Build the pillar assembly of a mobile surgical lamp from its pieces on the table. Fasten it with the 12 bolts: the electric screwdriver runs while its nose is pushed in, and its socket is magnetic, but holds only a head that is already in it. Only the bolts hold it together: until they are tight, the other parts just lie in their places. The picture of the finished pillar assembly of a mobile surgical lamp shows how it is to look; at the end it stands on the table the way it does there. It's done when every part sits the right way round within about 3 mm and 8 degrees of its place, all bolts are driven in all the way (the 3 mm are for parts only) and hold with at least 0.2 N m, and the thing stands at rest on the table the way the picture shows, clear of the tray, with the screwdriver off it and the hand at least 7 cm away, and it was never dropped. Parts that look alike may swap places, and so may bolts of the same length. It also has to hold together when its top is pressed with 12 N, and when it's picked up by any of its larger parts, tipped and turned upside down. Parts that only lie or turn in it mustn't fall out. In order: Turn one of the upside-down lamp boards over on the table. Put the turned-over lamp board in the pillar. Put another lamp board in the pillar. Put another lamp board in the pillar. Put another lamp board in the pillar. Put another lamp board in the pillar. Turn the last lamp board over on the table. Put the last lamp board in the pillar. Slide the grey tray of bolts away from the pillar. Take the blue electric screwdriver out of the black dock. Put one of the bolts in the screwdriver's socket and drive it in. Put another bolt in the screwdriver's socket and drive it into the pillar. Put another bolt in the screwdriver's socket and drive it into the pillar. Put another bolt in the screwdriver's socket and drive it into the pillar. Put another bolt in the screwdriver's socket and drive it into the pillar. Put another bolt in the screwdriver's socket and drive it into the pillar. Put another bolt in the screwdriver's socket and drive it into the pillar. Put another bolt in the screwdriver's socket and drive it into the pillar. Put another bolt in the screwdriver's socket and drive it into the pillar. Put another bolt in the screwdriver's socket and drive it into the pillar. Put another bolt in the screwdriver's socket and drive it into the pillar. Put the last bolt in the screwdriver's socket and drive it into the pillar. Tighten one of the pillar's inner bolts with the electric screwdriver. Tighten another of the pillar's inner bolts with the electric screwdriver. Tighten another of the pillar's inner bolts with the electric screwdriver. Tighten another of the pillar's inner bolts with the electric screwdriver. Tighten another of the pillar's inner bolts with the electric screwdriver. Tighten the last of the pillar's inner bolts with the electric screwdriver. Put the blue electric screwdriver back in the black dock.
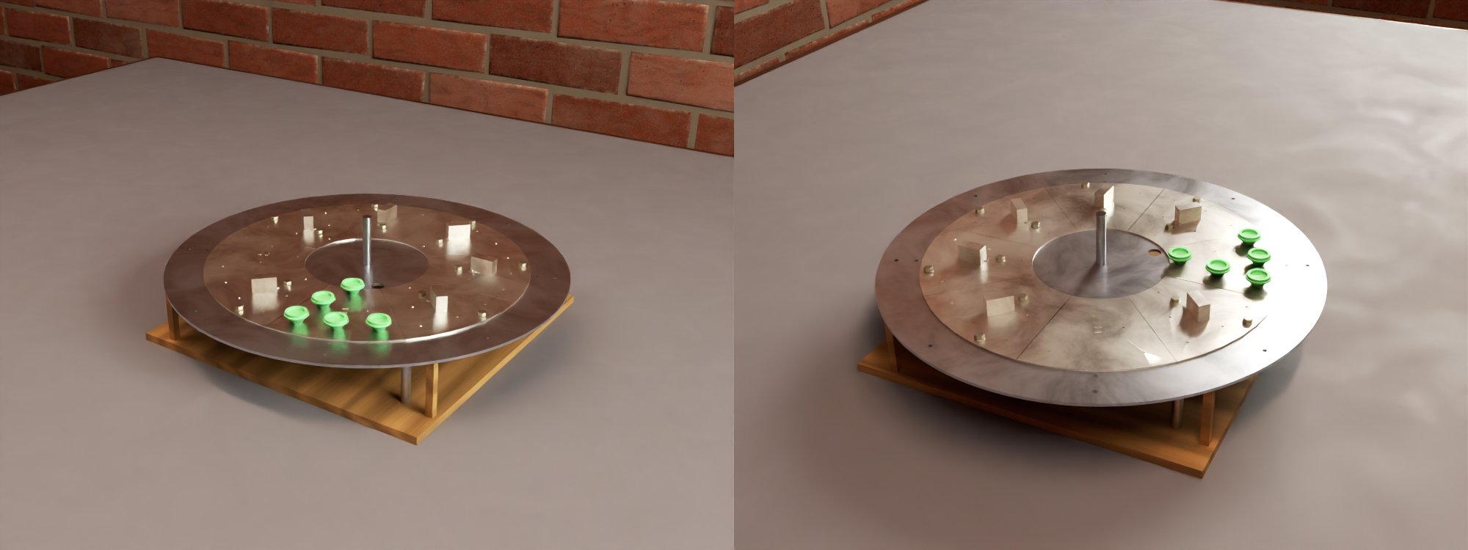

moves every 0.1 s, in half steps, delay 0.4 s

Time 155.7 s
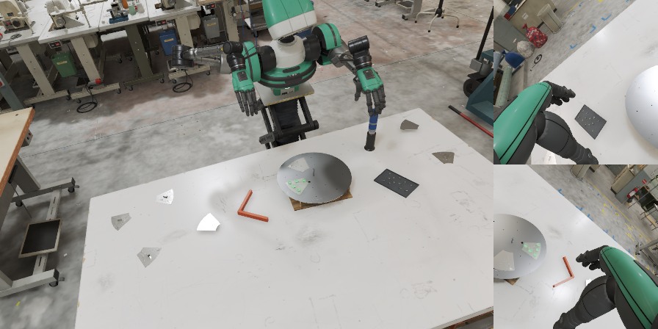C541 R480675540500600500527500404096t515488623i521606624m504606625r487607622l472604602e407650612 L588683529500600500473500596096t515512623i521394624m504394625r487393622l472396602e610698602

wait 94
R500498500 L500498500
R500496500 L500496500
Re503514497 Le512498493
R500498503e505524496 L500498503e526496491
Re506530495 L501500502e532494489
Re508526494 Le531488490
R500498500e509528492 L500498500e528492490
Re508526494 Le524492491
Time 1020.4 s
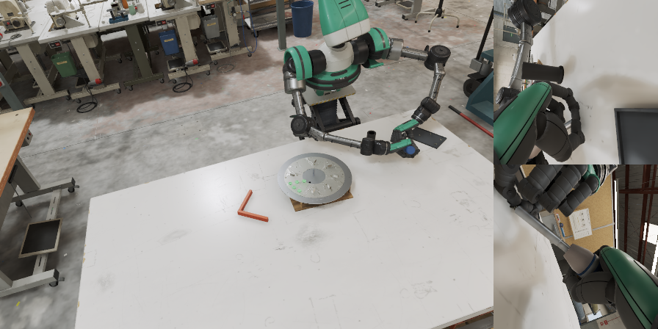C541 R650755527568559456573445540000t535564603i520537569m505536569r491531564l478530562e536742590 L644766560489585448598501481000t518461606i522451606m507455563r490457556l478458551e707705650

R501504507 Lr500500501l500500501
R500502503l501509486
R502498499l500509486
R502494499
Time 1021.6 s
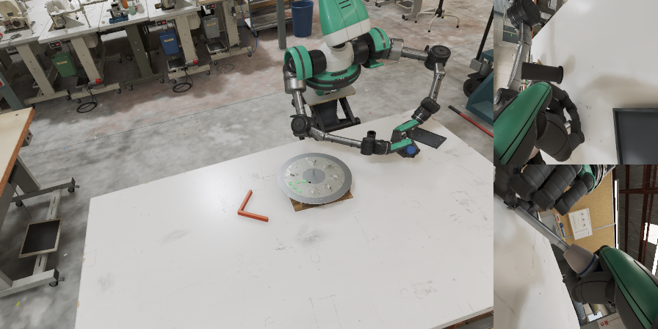C541 R650754526568559456573445540000t535564603i520537569m506536569r491531564l479530562e536742589 L644766560489585448598501480000t518460606i520450606m507456567r490458559l478460554e707705650

Lt501494497i501505497m500499498r500499498
R500496500 Lt500496498i499504498
R500494497 Li499503499m500500501r500501500
R499494496i501507488m499507489 Lr500501501l501500501
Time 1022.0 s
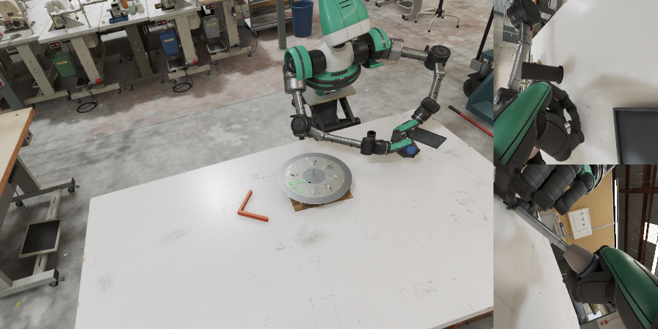C541 R650754526568559456574445539000t535564603i520537569m506536569r491532564l478530562e536742589 L644766559489585448598501480000t518460606i520450607m507456565r490458558l478459552e707705650

R498494494 Lt501495498i501504498
R498496494 Lt501494497i501505497m500500499r500499500l501500500
R500496497 Lr500499499l500500499
Lr500499498
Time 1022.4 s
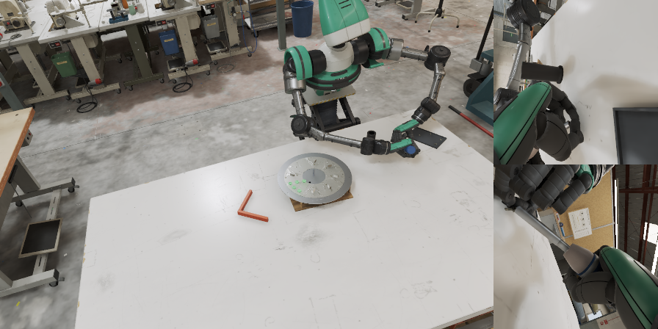C541 R650754525568559456574445539000t535564603i520537569m506536569r491532564l478530562e536742589 L644766559489585448598501481000t517459606i520450607m507455564r490458557l478459552e707705650

Rm500507488
R498498501 Lm500500499
hold
hold
Rm501507489
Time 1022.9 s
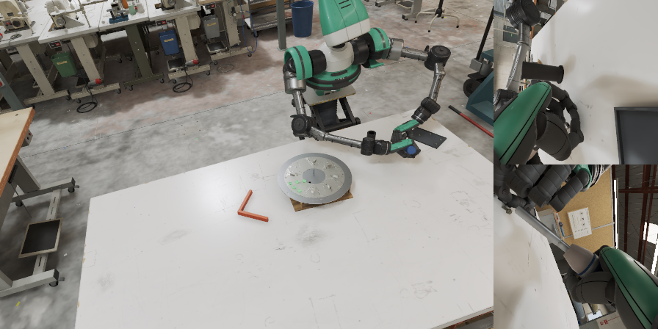C541 R650753524568559456573445539000t535564603i520537569m505536569r491532564l478530562e537741589 L644766559489585448598501481000t517459606i520450607m507455564r490457556l478459551e707705650

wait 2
Rl501509486
Ri501507487l500509486
hold
R500496497
R496484483 Lt501497498i500502498m500500503r500501502l500500501
R488470466498500501500 Lt500502500i499496500m500501507r500501503l501503503
R468452461493502504500m500507488 Lt500506501i498491501m500500508r500502508l501502505
R449438467487504506500e455474477 Lm499500506r500502507l500501504
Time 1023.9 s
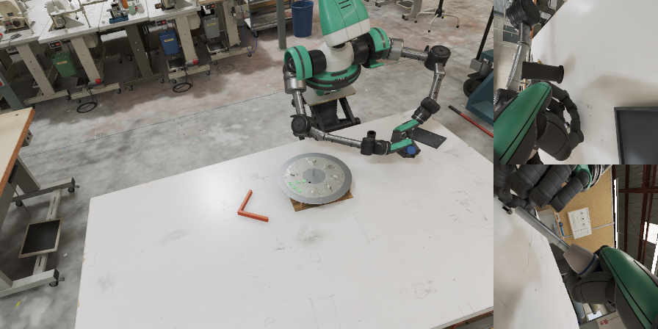C541 R649754525568559456574445539000t535564603i520537569m506536569r491532564l479530562e537741589 L644766559489585448598501481000t517459606i520450607m507455563r490457556l478459551e707705650

R435430471481504508500 L497502503t500506501i498492502m500500502l500500503
R428432476476504509500 Li499494502m500500502r500500502
R423436486469506510500 Lt501504501i499495501m500500502r500500502l500500502
R418442498463508512500e413480502 L500500500r500500501
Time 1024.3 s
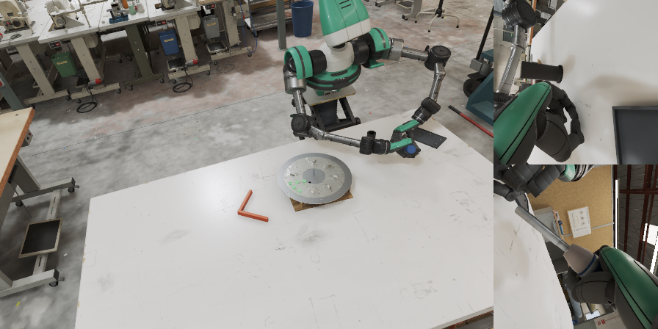C541 R643744517566557451575448541000t535564603i520537569m506536569r491532564l479530562e533737585 L645766559489585448598501481000t517462606i519444607m506456571r490459563l479461556e707705650

R415450508459508513500 L500486500m500500502l500500502
R414454512456508516500 L499470498503500497500t501500500i500501500m500500501e501482494
R412456513454508517500 L497458484515500496500t500496498i501505498m500500498r500500498l501500499
R411454511453510515500m499507489 L494456471529500494500t500493497i501507497m500500497r500500497l501500497
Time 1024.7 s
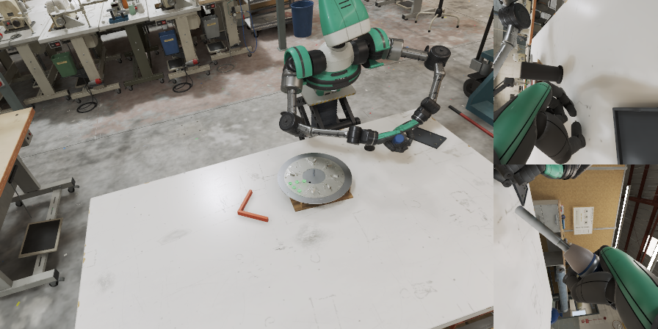C541 R627731513559549436580464548000t535564603i520537569m506536569r491532564l479530562e517733583 L644766559489585448598501480003t517466606i518439607m506456573r490460566l478461558e707705650

R414456512455510514500 L492462460543500493500m500500497r500500497
R418452511457508514500 L490468454549500490500m500500497r500500497l501500497
R428448510466506512500 L489474455546500490500t499505503i499496503m500500502r500500502l500500502
R440444506475506510500 L491478461539500491500i499496503m500500502r500500502l500500502e431478414
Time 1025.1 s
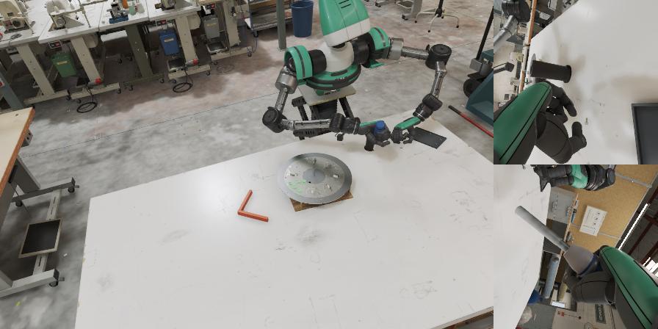C541 R607720515550530419586491550000t535564603i520537569m505536569r491532564l479530562e498728589 L644759556491590457598500480000t518463605i519442606m506456572r490460564l479461558e705701644

R460454502485504507500m500507488 L493482470529500491500t500504502
R476470499493502504500i501506488 L496486477521500493500i500499500m500500502r500500502l500500502
R492486499 L498494488513500497500
hold
